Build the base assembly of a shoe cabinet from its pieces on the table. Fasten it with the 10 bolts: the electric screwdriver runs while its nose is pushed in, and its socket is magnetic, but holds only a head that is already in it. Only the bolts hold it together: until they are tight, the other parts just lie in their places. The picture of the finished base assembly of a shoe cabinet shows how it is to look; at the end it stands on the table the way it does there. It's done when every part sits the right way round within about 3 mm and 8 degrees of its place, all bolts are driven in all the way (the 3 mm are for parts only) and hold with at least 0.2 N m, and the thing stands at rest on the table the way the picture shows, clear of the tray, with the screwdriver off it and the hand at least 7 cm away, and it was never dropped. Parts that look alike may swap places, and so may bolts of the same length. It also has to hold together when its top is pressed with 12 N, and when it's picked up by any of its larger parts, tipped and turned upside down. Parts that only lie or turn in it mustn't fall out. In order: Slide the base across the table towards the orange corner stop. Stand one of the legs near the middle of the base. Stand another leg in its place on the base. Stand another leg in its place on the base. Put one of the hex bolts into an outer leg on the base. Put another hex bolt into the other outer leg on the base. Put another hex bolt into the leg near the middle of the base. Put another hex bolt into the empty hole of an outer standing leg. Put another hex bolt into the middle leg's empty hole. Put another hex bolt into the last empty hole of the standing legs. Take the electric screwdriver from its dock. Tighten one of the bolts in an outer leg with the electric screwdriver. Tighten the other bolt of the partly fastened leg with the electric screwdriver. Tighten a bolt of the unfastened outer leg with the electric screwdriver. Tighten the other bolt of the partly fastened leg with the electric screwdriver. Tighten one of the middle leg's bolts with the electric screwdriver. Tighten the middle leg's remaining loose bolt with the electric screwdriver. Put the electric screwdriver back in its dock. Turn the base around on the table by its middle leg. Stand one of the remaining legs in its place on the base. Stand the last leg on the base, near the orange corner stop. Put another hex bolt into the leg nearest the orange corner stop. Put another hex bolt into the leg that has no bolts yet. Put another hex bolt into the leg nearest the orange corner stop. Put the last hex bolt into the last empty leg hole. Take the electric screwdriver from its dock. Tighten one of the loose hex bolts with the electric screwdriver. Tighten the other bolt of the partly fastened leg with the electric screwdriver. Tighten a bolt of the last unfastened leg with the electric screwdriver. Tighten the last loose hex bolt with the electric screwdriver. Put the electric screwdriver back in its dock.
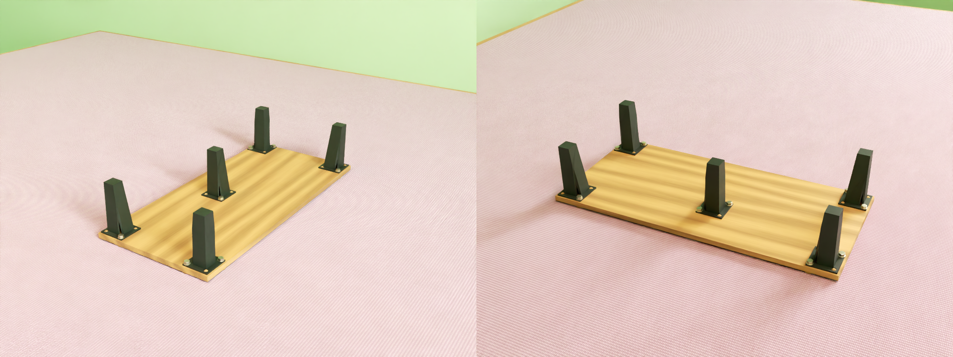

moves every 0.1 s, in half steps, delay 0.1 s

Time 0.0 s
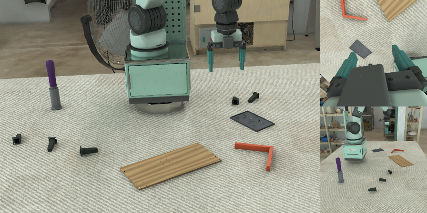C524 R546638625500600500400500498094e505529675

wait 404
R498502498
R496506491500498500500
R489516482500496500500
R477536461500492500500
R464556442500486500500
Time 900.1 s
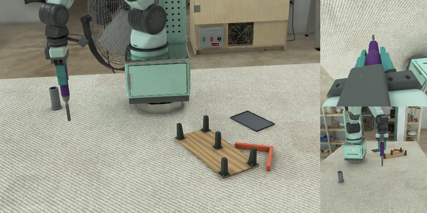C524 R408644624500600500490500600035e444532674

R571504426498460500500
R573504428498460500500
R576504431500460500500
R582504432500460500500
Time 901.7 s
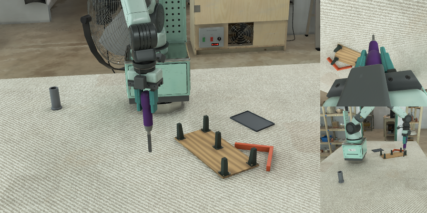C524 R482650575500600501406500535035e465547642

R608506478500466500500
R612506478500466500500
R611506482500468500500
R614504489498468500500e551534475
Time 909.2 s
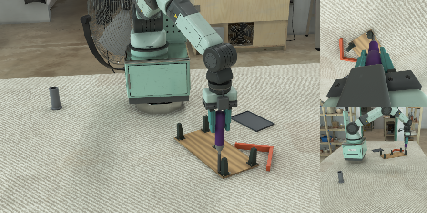C524 R533665568500600500401500486035e491568626

R500498500
hold
hold
hold
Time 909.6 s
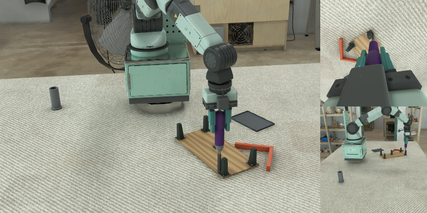C524 R533665568500600500401500486035e491568626

hold
hold
hold
hold
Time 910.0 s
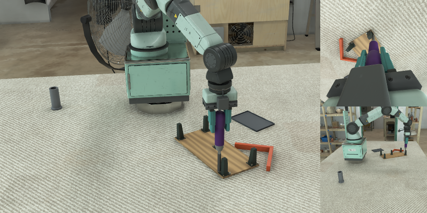C524 R533665568500600500401500486035e491568626

hold
hold
hold
hold
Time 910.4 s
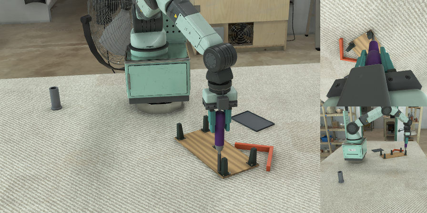C524 R533665568500600500401500486035e491568626

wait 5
R498500500
hold
R498502502
R500504502
hold
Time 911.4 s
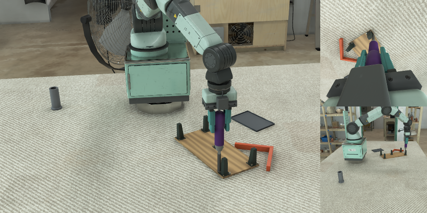C524 R533665568501600500401501486035e491568626

R500506500
hold
R500508502
R500508502
R500508502
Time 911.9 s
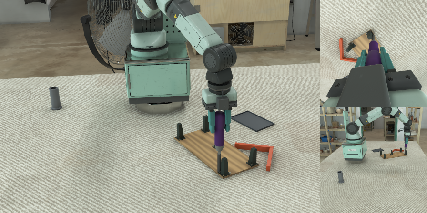C524 R533666568501600500401501486035e491568626

R498508502
R498510502
R498510502
hold
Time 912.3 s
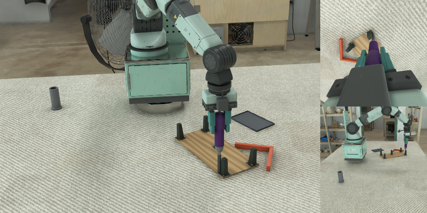C524 R533666568501600500401501486035e491568626

hold
hold
hold
hold
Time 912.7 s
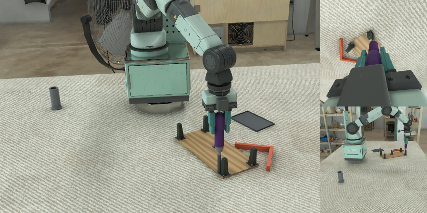C524 R533666568501600500401501486035e491569626

hold
hold
hold
hold
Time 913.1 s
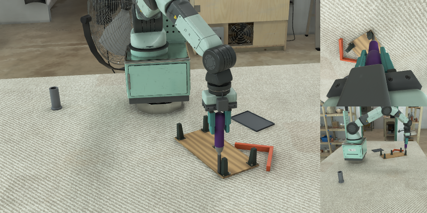C524 R533666568501600500401501486035e491569626

hold
hold
hold
hold
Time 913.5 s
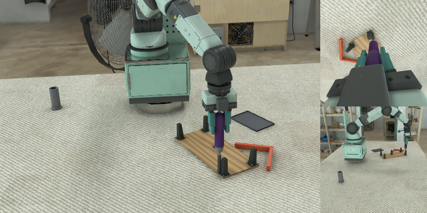C524 R533667568501600500401501486035e491569626

hold
R500508502
hold
R500510502
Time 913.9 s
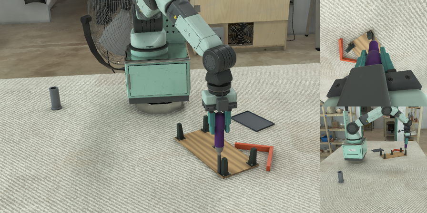C524 R533667568501600500401501486035e491569626

hold
hold
hold
hold
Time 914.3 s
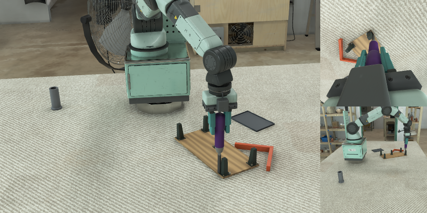C524 R533667568501600500401501486035e491569626

R498510502
hold
R498510502
hold
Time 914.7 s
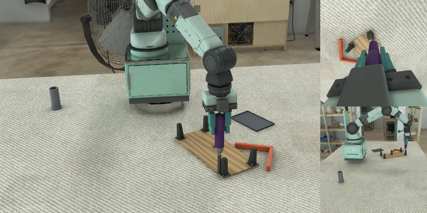C524 R533667568501600500401501486035e491569626

hold
hold
hold
hold
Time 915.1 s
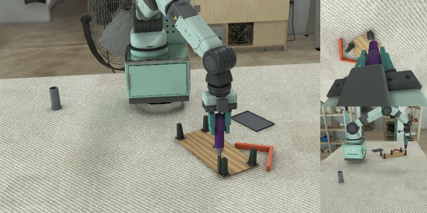C524 R533667568501600500401501486035e491569626

hold
hold
hold
hold
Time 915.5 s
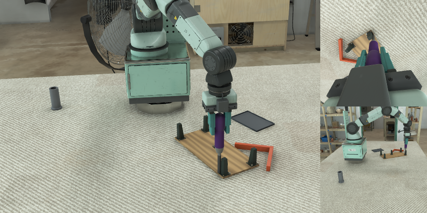C524 R533667568501600500401501486035e491569626

hold
hold
hold
R498502502
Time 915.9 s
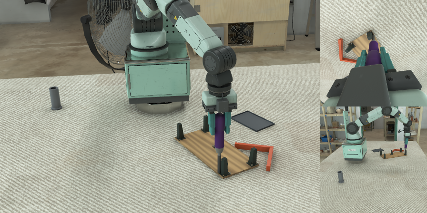C524 R533667568501600500401501486035e491569626

R497496504
R494498519488500500500
R493502539472500497500
R491504549464500497500
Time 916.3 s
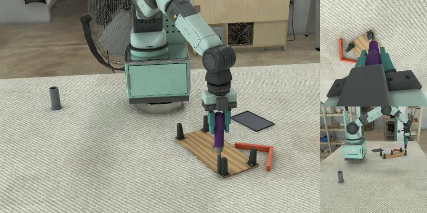C524 R533667570501600496401501486035e490566628

R490506551464500497500
R493508546470500498500
R495510538476500499500
R498508534478500498500e589478555
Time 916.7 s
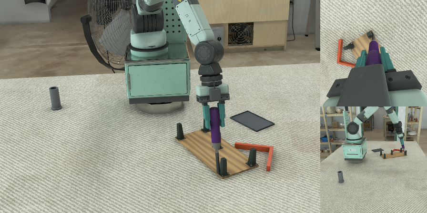C524 R531668579505595469401501486035e498550641

R499502526484500497500
R499496514492502499500
R497486504
R494478501
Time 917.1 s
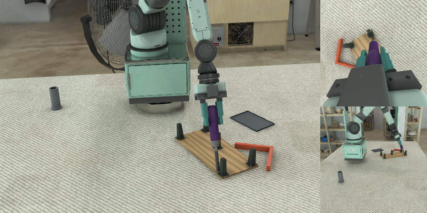C524 R531669584506591458401500487035e513547650

R494480499
R496490499
hold
hold
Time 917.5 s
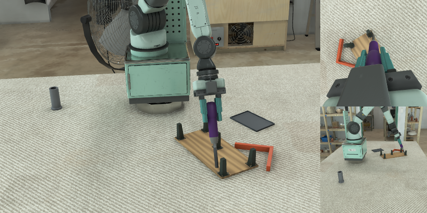C524 R530666584506591458401500487035e510545651

hold
hold
hold
hold
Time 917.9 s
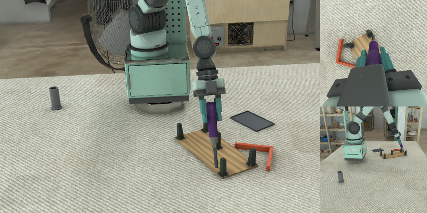C524 R530666584506591458401500487035e510545651

hold
hold
hold
hold
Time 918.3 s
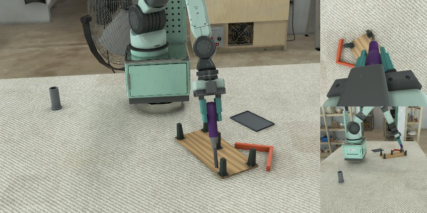C524 R530666584506591458401500487035e510545651

hold
hold
hold
hold
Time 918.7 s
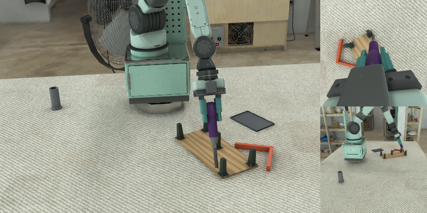C524 R530666584506591458401500487035e510545651

hold
hold
hold
hold
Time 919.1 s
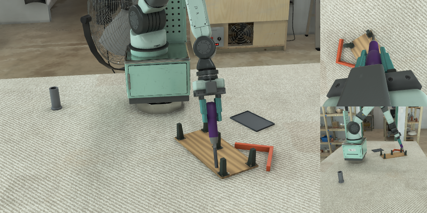C524 R530666584506591458401500487035e510545651

hold
hold
hold
hold
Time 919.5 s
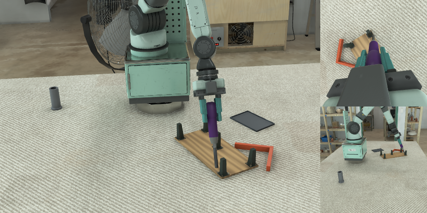C524 R530666584506591458401500487035e510545651

hold
hold
hold
hold
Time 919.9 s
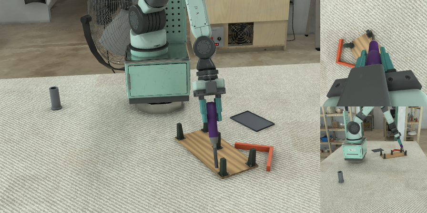C524 R530666584506591458401500487035e510545651

hold
hold
hold
hold
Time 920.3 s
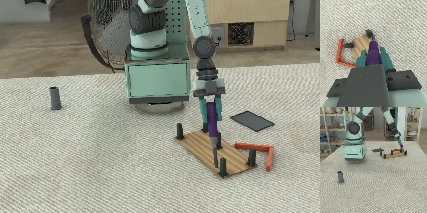C524 R530666584506591458401500487035e510545651

hold
hold
hold
hold
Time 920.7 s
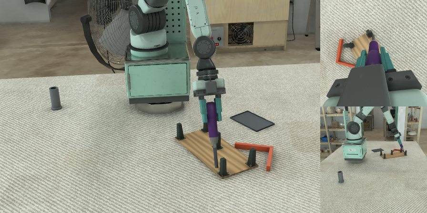C524 R530666584506591458401500487035e510545651

hold
hold
hold
hold
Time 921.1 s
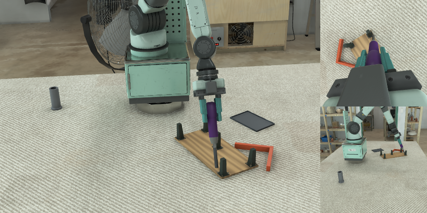C524 R530666584506591458401500487035e510545651

hold
hold
hold
hold
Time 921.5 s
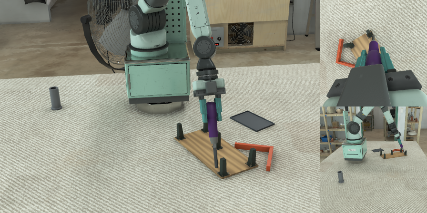C524 R530666584506591458401500487035e510545651

hold
hold
hold
hold
